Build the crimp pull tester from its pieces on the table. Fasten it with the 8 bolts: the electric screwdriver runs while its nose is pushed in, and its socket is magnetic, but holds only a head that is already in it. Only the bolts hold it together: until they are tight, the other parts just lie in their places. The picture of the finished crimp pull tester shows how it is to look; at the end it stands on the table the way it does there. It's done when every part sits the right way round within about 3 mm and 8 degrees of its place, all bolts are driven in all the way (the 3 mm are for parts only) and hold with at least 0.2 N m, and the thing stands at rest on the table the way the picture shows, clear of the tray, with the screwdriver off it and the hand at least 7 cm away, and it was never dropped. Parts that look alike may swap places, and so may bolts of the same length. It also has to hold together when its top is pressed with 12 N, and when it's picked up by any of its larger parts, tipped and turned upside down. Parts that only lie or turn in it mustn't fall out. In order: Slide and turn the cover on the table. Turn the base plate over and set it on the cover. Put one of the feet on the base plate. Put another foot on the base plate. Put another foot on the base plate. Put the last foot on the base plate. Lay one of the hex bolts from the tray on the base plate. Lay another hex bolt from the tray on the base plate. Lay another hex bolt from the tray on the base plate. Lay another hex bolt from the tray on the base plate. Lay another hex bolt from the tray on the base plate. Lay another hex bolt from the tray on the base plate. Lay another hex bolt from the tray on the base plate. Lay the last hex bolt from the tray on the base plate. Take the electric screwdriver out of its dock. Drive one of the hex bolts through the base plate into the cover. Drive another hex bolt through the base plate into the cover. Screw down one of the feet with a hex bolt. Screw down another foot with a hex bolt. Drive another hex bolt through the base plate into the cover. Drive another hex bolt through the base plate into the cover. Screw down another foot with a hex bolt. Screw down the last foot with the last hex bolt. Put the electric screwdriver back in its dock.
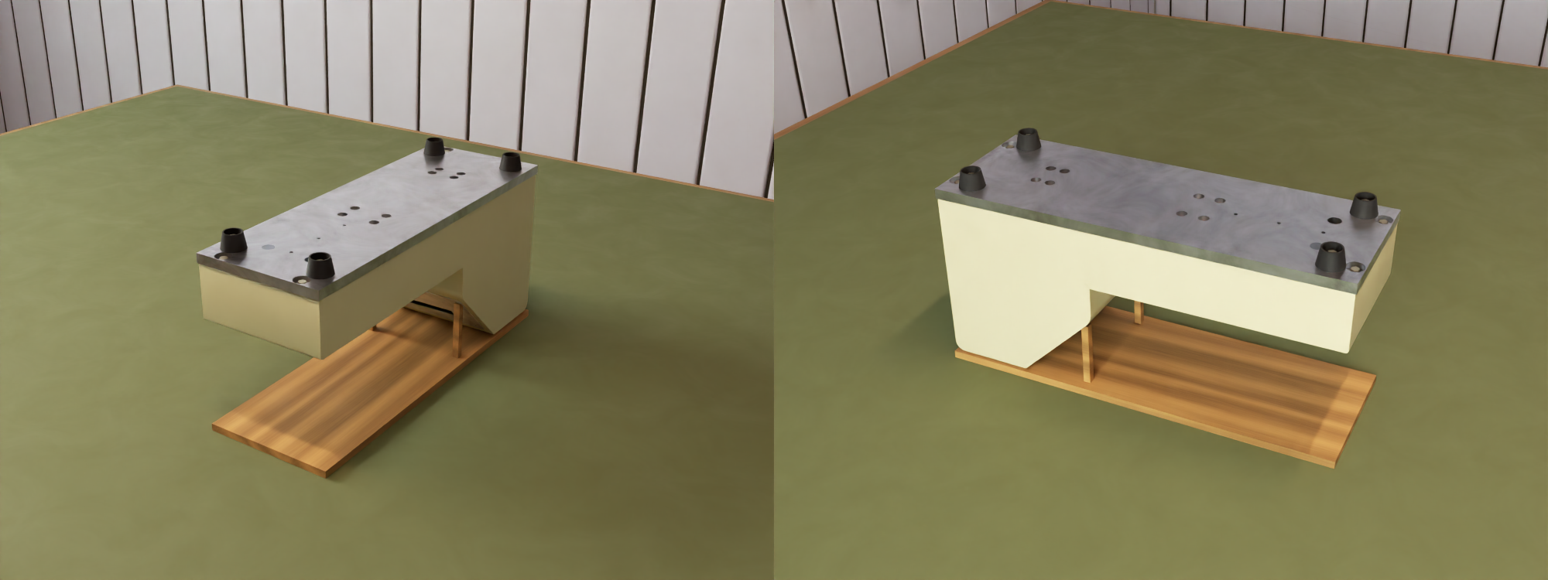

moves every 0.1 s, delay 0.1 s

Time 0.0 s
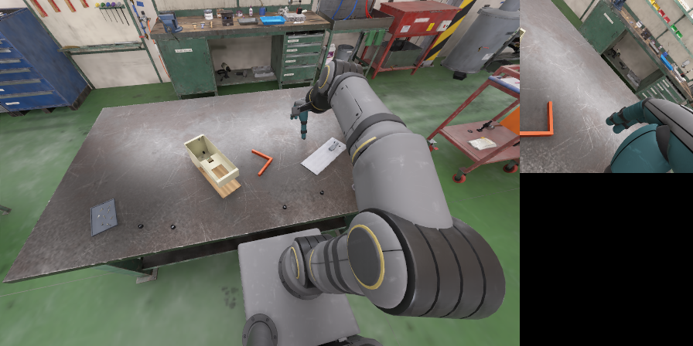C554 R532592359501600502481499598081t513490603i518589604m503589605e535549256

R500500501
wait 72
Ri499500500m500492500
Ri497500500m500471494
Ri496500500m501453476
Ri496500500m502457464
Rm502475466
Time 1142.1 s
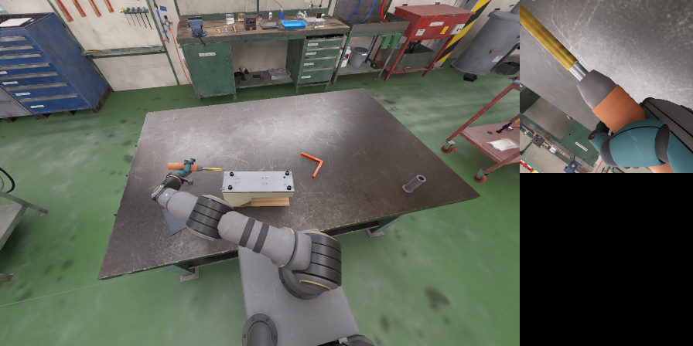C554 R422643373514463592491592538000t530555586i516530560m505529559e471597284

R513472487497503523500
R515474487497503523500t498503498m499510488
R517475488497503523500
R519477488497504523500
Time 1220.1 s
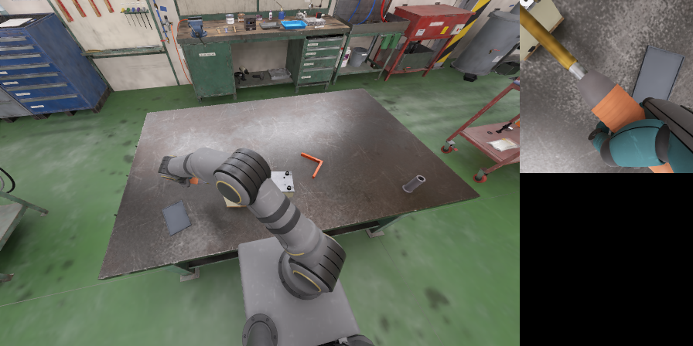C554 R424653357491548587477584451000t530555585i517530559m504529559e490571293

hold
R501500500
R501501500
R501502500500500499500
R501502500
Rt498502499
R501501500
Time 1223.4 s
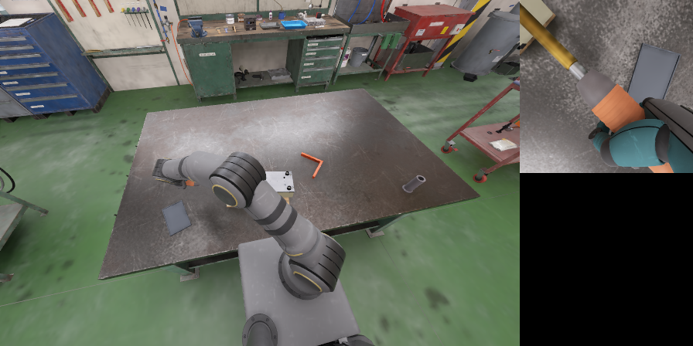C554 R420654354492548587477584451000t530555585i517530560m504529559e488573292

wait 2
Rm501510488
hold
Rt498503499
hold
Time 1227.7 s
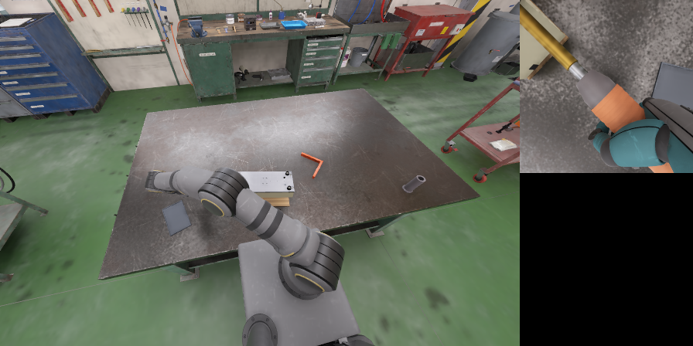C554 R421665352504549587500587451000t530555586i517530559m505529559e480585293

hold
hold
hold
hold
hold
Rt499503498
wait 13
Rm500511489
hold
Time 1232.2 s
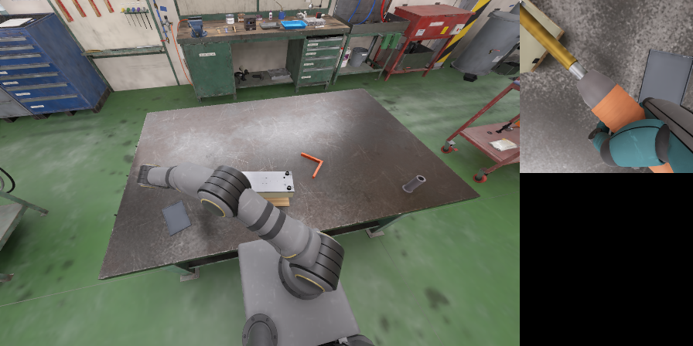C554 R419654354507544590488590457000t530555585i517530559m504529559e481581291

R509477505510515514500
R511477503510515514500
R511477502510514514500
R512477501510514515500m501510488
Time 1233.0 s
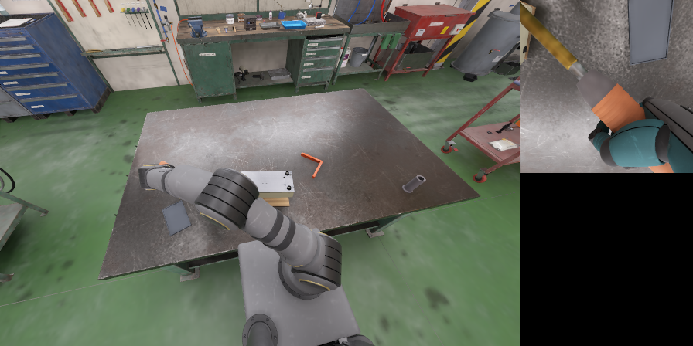C554 R426639355527527592450586489000t530555585i517530559m505529559e485570280

R519479494510515514500m500510488e509487483
R520480493510515514500
R521480492511515514500
R521481490511515515500
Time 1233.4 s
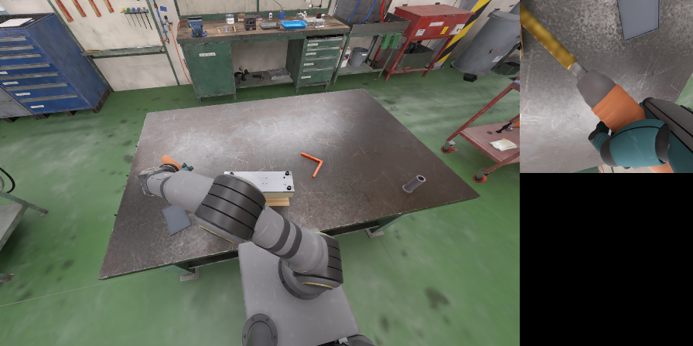C554 R432632354538521590437577508000t530555586i516530559m505529559e488565274

R521482489511515515500
R522484487510514515500t499503498
R522485487510515514500
R522487485510515514500
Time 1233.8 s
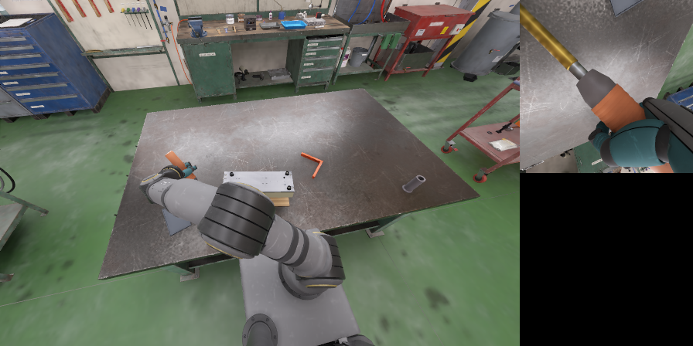C554 R440625349550517585427561531000t530555586i516530559m505529559e492561267

R522488483510515514500m499510488
R522489481510515514500
R522490480510515514500
R521492479510515514500m500510488
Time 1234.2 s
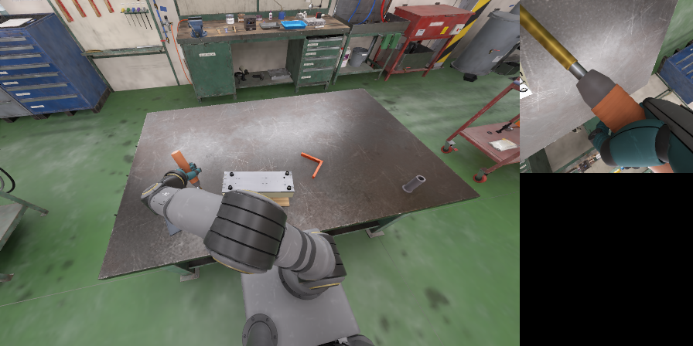C554 R447622344560516578425547547000t530555586i516530559m504529559e495559264

R520493480510514514500
R517495482508512512500t498503498
R513496486506509509500i502508487
hold
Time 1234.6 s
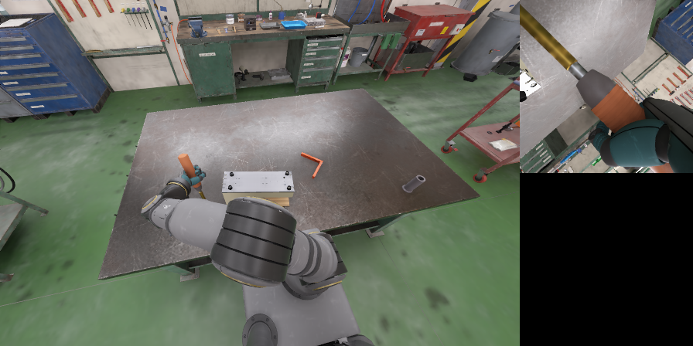C554 R453620337569518570428529563000t530555586i516530559m504529559e497558260

hold
R502499499500501501500
R501499500t499503498
Rm501510488
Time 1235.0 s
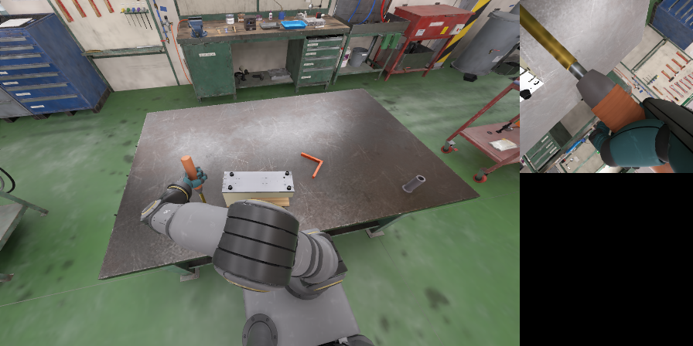C554 R455620334571519568430524567000t530555585i516530559m504529559e498557260

hold
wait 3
R501499501500500501500
Rm500510488
hold
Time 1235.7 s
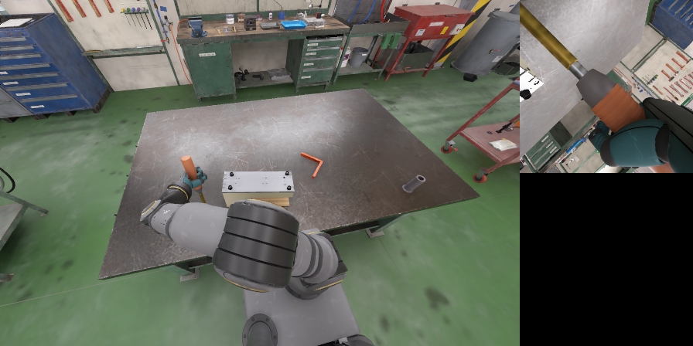C554 R455619334571519568430524567000t530555585i517530559m505529559e498557260

hold
hold
hold
hold
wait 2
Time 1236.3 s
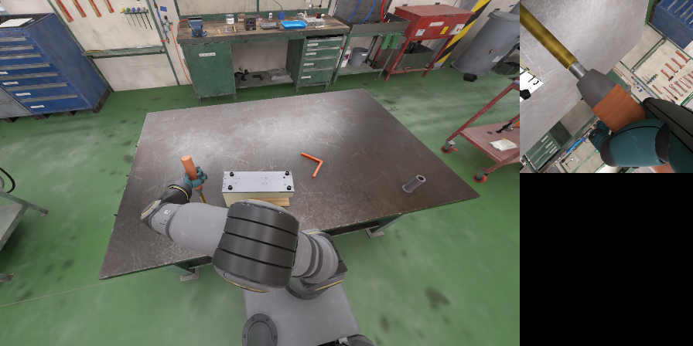C554 R455619334571519568430523567000t530555585i517530559m505529559e498557260

hold
Rm499510488
hold
hold
hold
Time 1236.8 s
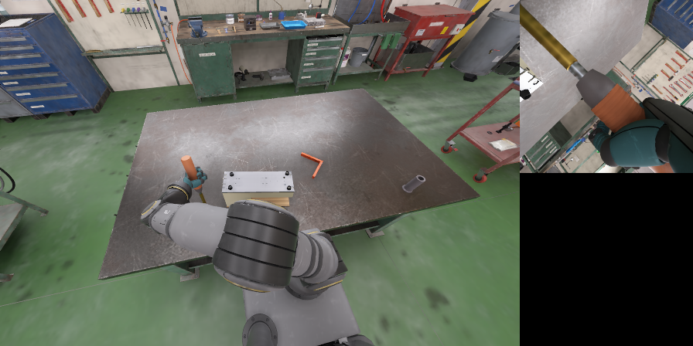C554 R455619334571519568430523567000t530555585i517530559m504529559e498557260

Rm500510488
Rt498503499
hold
hold
hold
Rm501510488
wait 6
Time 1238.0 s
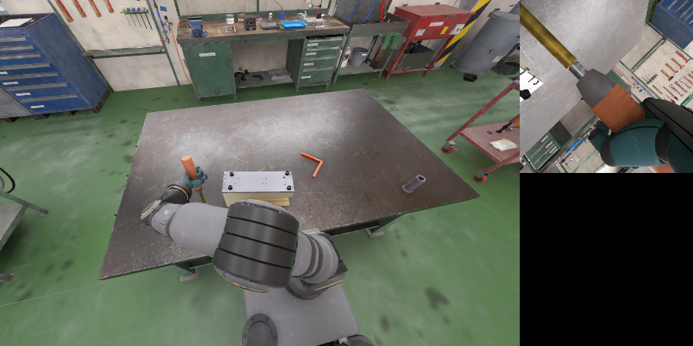C554 R455619334571519568430523567000t530555586i517530559m505529559e498557260

hold
Rt499503498m500510488
R503500504
R508500513
R514500524
R519500534
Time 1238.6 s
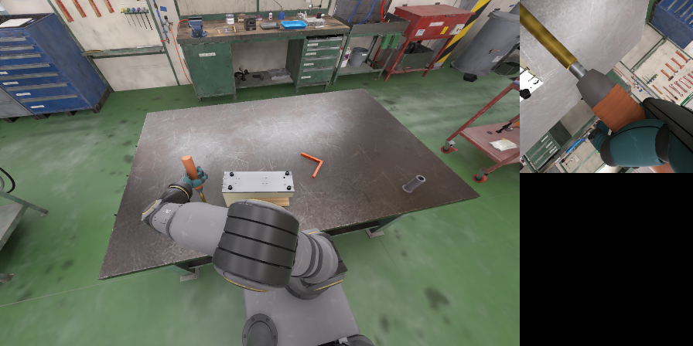C554 R456620336571519568430523567000t530555586i517530559m505529559e498557261

R522500539
R523500542
R523500541
R522502539
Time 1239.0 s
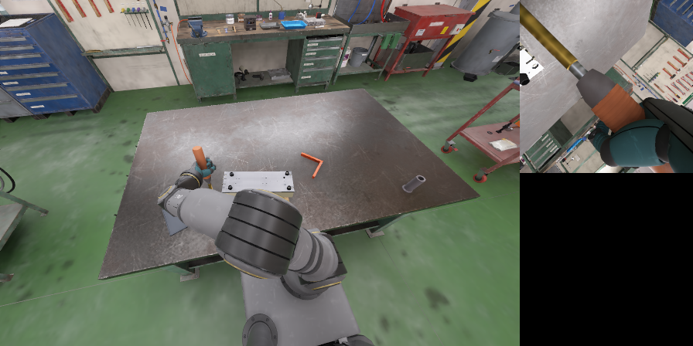C554 R462620347571519567430523568000t530555586i517530559m505529559e498557263

R518505533
R513510523m499510488
R507511512
R503508505t498504498
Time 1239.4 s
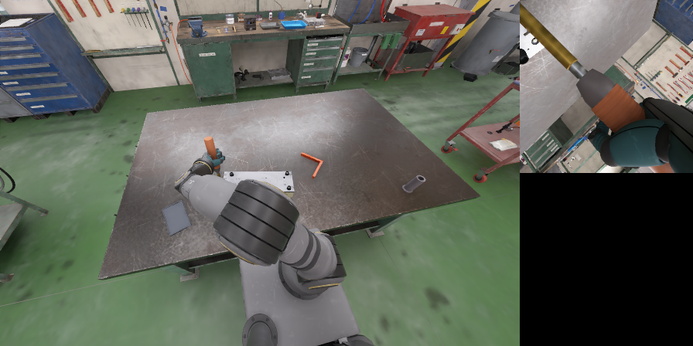C554 R468622358572519567430524568000t530555586i517530559m505529559e497558267

hold
hold
Rm500510488
hold
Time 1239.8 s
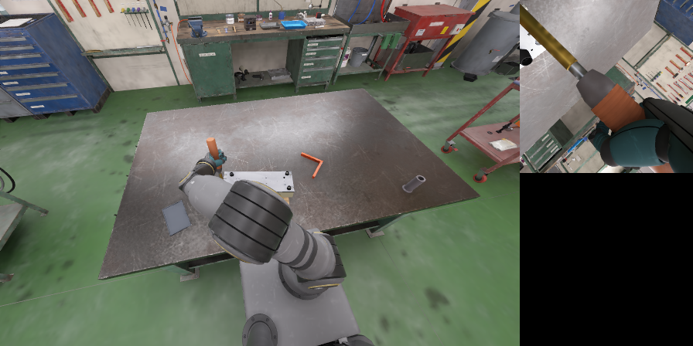C554 R468624359571519568430523567000t530555586i517530559m504529559e496558267

hold
Rm501510488
hold
hold
hold
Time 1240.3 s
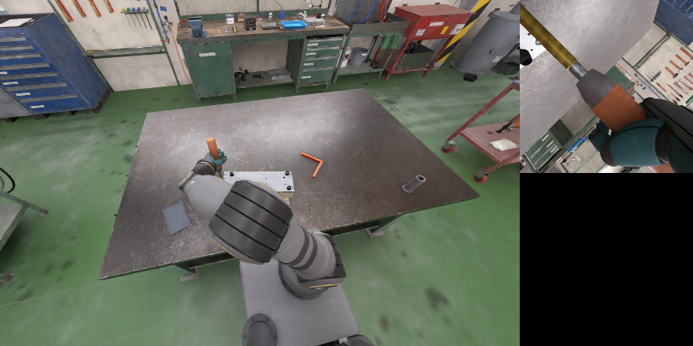C554 R468624359571519568430523567000t530555586i517530559m505529559e496558267

hold
hold
hold
Rt498503497
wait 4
Rt499503499m500510488
hold
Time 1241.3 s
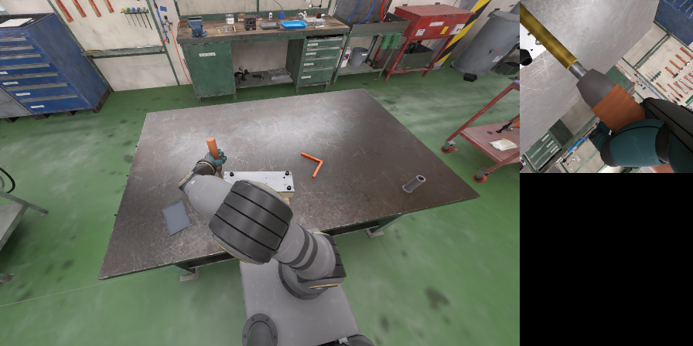C554 R468624359571519568430523567000t530555585i517530559m505529559e496558267

hold
hold
Rt498503499
Rm499510489
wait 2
R500500501
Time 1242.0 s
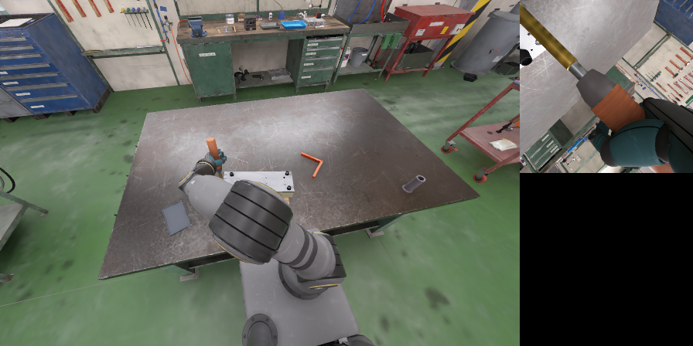C554 R468624359571519568430523567000t530555586i517530560m504529559e496558267

R500501501m500510488
R500502501
R500503500
R500503500
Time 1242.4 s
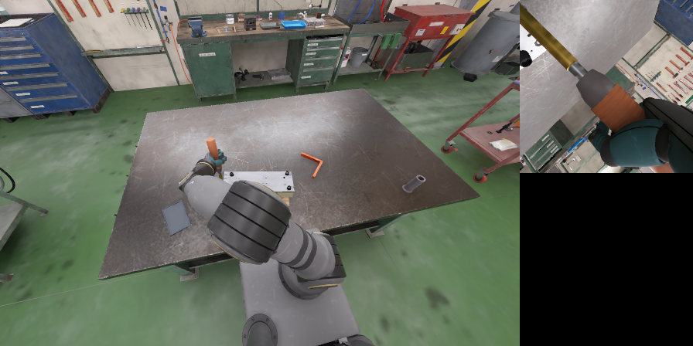C554 R468625359571519568430523567000t530555586i517530560m504529559e495559267

R500503500
Rm501510488
R501502501
R501502501
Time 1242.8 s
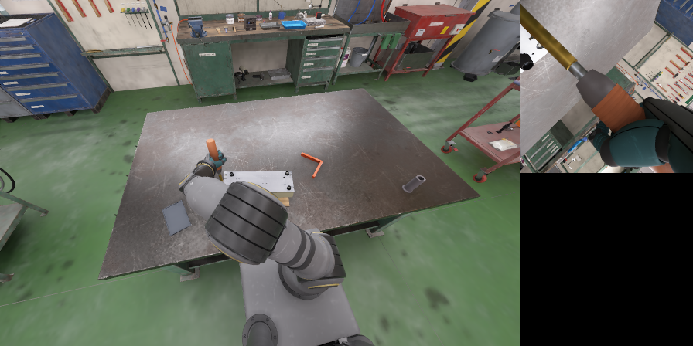C554 R468625359571519568430523567000t530555586i517530559m505529559e494559267

R501499500
Rt499503498
hold
hold
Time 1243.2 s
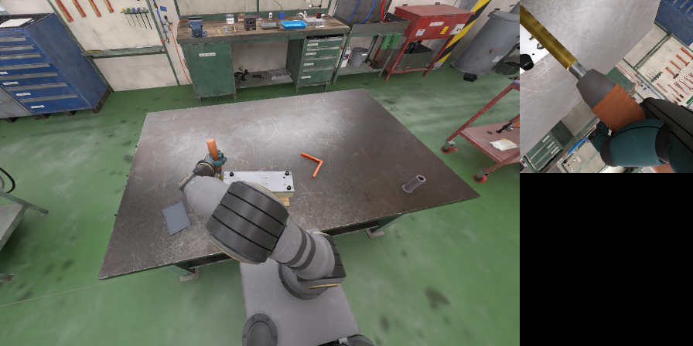C554 R468626359571519568430524567000t530555586i517530559m505529559e494559267

hold
Rm500510488
hold
R501499501
R501499502
R501500502
R501500502t498503498
R500500502
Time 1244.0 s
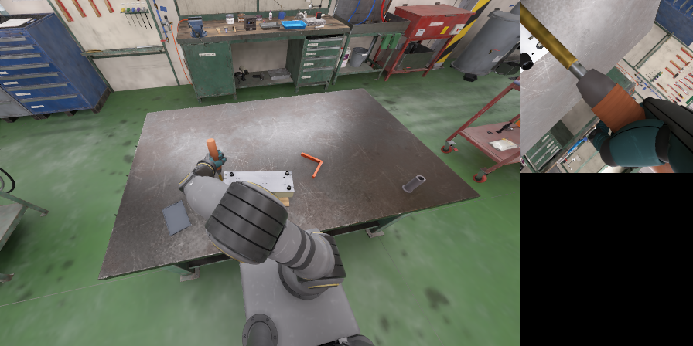C554 R468625359571519568430523567000t530555586i517530559m505529559e494559267

R500500502
hold
R501499502
R501499502
R501499503
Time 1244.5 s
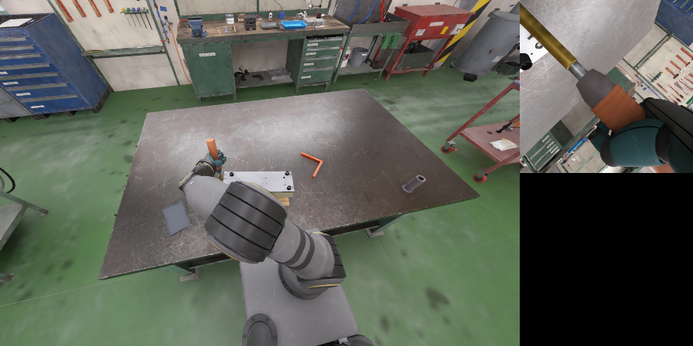C554 R468626360571519568430524567000t530555585i517530559m505529559e494560267

R501500503
hold
R501500502m499510487
R501500502
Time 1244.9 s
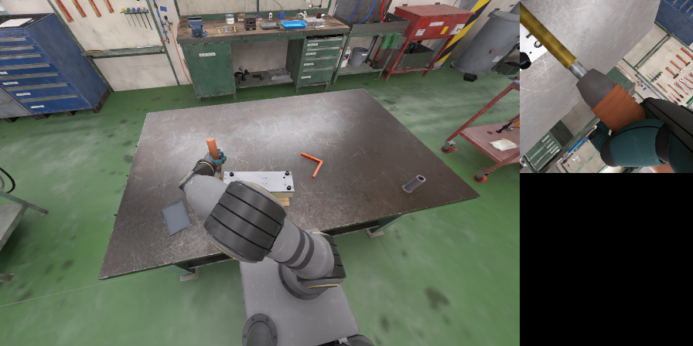C554 R468626361571519568430524567000t530555585i517530559m505529559e494560268

hold
R501499503
hold
R500499503
